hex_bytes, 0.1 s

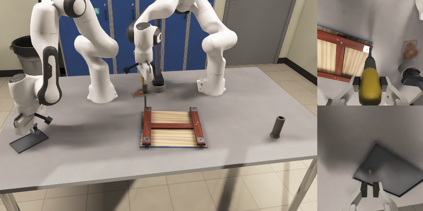R -597 776 949, 0 100 -1, -16 -1 -99, 10. L -62 599 1162, 1 100 1, -33 0 94, 34. Camera 1576, 1 55 84, 100 -2 0

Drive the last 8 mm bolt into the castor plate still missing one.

8007FD8308008007BADFF7FF7FC7F4800800800FF0
